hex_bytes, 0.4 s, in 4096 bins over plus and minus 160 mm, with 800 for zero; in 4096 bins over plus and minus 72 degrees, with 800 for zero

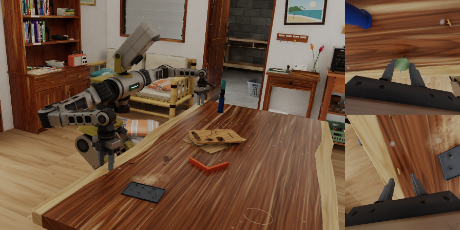R -234 616 1158, -1 100 -1, 84 0 -55, 44. L 235 597 2115, 1 100 0, -68 1 -73, 37. Base. Camera 669, 2 31 95, 100 -6 0

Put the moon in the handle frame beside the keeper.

8008008008008008009A0AF1B3D8027F480170BFFF800800800
